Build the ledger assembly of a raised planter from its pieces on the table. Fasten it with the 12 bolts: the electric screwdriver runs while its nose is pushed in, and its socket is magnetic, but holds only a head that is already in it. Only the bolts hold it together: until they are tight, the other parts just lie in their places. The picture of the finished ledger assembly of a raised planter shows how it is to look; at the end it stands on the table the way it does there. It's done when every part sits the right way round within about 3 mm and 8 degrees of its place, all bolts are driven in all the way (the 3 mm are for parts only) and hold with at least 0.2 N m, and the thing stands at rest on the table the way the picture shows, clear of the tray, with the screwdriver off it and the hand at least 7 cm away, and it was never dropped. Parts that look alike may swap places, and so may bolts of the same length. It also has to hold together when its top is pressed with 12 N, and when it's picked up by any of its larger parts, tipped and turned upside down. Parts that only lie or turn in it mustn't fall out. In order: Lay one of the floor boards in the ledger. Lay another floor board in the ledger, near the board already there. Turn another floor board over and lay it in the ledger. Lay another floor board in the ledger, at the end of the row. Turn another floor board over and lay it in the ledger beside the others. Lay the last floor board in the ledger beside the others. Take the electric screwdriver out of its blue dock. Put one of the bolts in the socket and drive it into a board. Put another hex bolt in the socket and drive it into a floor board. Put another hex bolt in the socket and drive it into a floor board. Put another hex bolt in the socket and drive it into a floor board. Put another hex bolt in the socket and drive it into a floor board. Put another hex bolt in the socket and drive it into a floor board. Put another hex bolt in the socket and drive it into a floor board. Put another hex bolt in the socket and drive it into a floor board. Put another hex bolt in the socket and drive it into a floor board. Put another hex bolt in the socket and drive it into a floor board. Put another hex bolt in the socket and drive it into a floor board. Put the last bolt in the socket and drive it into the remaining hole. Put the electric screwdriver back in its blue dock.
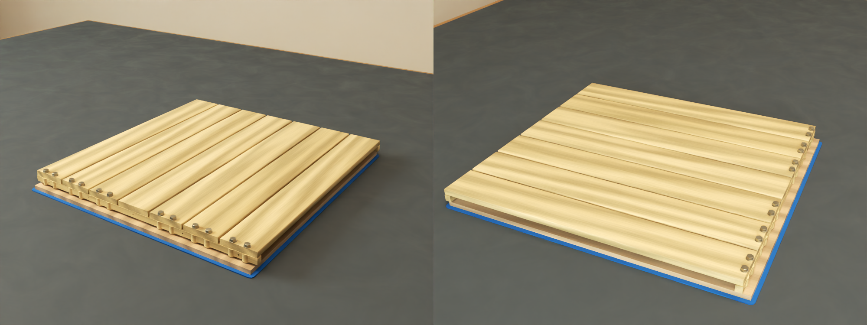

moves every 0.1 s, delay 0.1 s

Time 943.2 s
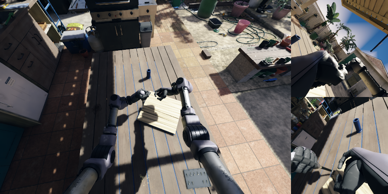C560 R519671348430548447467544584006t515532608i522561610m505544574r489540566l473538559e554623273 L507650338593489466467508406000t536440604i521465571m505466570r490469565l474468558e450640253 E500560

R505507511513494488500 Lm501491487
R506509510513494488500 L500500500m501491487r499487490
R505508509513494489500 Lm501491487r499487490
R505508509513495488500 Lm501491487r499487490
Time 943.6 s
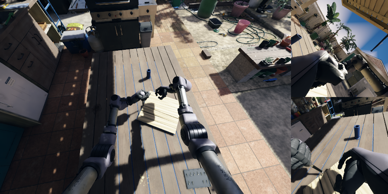C560 R522676353445569453465532588006t515532608i522561610m505544574r489540566l473538559e552622274 L507651338593489466467508406000t536440604i521465571m505466570r490469565l474468558e449640253 E500560

R505508509513495488500 Lm501491487
R505509509513494489500 Lm501491487
R506510510513494488500 Lm501491487
R506510510513494488500 Lm501491487
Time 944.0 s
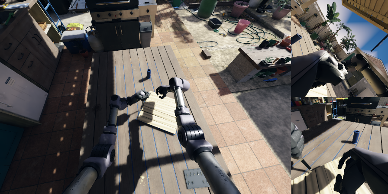C560 R524680357461585465462520590006t515532608i522561610m505544574r489540566l473538559e548623273 L507652338593489466467508406000t536440604i521465571m505466570r490469565l474468558e449640253 E500560

R505510509512494488500 Lm501491487
R505510509513494488500 Lm501491487
R505510509513494489500 Lm501491487
R506511508513495489500 Lm501491487
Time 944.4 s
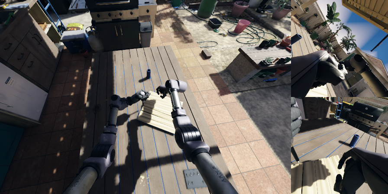C560 R528685362480596480457510590006t515532608i522561610m505544574r489540566l473538559e545624271 L507651338593489466467508406000t536440604i521465571m505466570r490469565l474468558e449640253 E500560

R506510508513495489500 Lm501491487
R504509507511495490500 Lm501491487l499491490
R502505506507497493500 Lm501491487
Lm501491487
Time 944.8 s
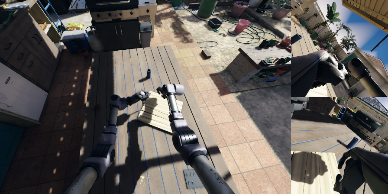C560 R531689366497600497450501587006t515532608i522561610m505544574r489540566l473538559e543627268 L507652338593489466467508406000t536440604i521465571m505466570r490469565l474468558e449640253 E500560

R501501500 Lm501491487
Lm501491487
Lm501491487
Lm501491487
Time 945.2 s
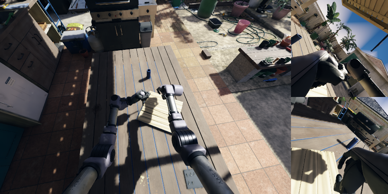C560 R531690367500600500450500586006t515532608i522561610m505544574r489540566l473538559e542627268 L507651338593489466467508406000t536440604i521465571m505466570r490469565l474468558e449640253 E500560

Lm501491487
Lm501491487
Lm501491487l499491490
Lm501491487
Lm501491487r499487491l499491490
Lm501491487l499491490
Lm501491487l499491490
Lm501491487l499491490
Lm501491487r499487490l499491490
Lm501491487r499487490l499491490
Lm501491487r499487490l499491490
Lm501491487l499491490
Lm501491487l499491490
Lm501491487l499491490
Lm501491487l499491490
Lm501491487l499491490
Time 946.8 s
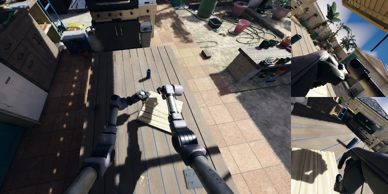C560 R531690367499600500450500586006t515532608i522561610m505544574r489540566l473538559e542627268 L507651338593489466467508406000t536440604i521465571m505466570r490469565l474468558e449640253 E500560

Lm501491487l499491490
Lm501491487r499487491l499491490
Lm501491487l499491490
Lm501491487l499491490
Lm501491487l499491490
Lm501491487r499487490l499491490
Lm501491487r499487490l499491490
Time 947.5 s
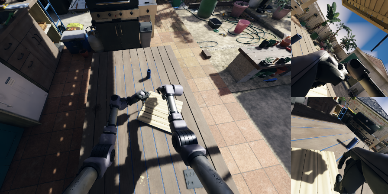C560 R531690367499600500450500586006t515532608i522561610m505544574r489540566l473538559e542627268 L507651338593489466467508406000t536440604i521465571m505466570r490469565l474468558e449640253 E500560

Lm501491487r499487490l499491490
Lm501491487l499491490
Lm501491487l499491490
Lm501491487l499491490
Lm501491487l499491490
Lm501491487r499487491l499491490
Lm501491487l499491490
Lm501491487l499491490
Lm501491487l499491490
Lm501492487r499487490l499491490
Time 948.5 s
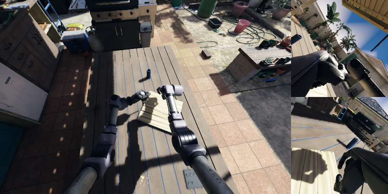C560 R531690367499600500450500586006t515532608i522561610m505544574r489540566l473538559e542627268 L507651338593489466467508406000t536440604i521465571m505466570r490469565l474468558e449640253 E500560

Lm501492487r499487490l499491490
Lm501491487r499487490l499491490
Lm501491487l499491490
Lm501491487l499491490
Lm501491487r499487491l499491490
Lm501491488r499487491l499491490
Lm501491488l499491490
Lm501491488l499491490
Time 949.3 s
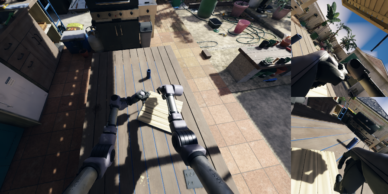C560 R531690367499600500450500586006t515532608i522561610m505544574r489540566l473538559e542627268 L507651338593489466467508406000t536440604i521465571m505466570r490469565l474468558e449640253 E500560

Lm501491487r499487490l499491490
Lm501491487r499487490l499491490
Lm501491487r499487490l499491490
Lm501491487l499491490
Lm501491487l499491490
Lm501491487r499487491l499491490
Lm501491487l499491490
Lm501491487l499491490
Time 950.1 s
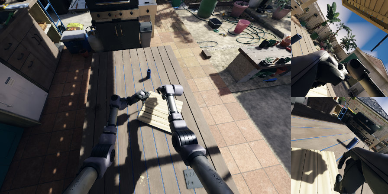C560 R531690367499600500450500586006t515532608i522561610m505544574r489540566l473538559e542627268 L507651338593489466467508406000t536440604i521465571m505466570r490469565l474468558e449640253 E500560

Lm501491487l499491490
Lm501491487r499487490l499491490
L499501500m501491487r499487490l499491490
L498505500m501491487r499487490l499491490
L498507500m501491487l499491490
L500506500m501491487l499491490
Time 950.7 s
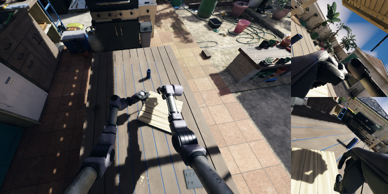C560 R531690367499600500450500586006t515532608i522561610m505544574r489540566l473538559e542627268 L507653338593489466467508406000t536440604i521465571m505466570r490469565l474468558e449640254 E500560

L501503500m501491487l499491490
L500501500m501491487r499487491l499491490
Lm501491487r499487491l499491490
Lm501491487
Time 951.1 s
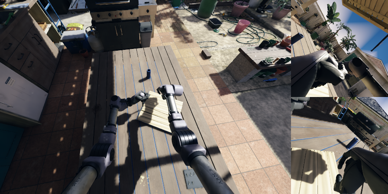C560 R531690367499600500450500586006t515532608i522561610m505544574r489540566l473538559e542627268 L507655338593489466467508406000t536440604i521465571m505466570r490469565l474468558e449639254 E500560

Lm501491487
Lm501491487r499487490
Lm501491487r499487490
Lm501491487r499487490
Lm501491487
Lm501491487
Lm501491487r499487491
Lm501491487r499487491
Lm501491487
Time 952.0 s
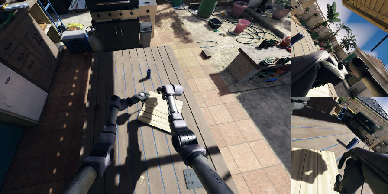C560 R531690367499600500450500586006t515532608i522561610m505544574r489540566l473538559e542627268 L507655338593489466467508406000t536440604i521465571m505466570r490469565l474468558e449639254 E500560

Lm501491487
Lm501491487r499487490
Lm501491487r499487490l499491489
Lm501491487r499487490l499491489
Lm501491487l499491490
L501500501m501491488r499487491l499491490
Lm501491488r499487491l499491490
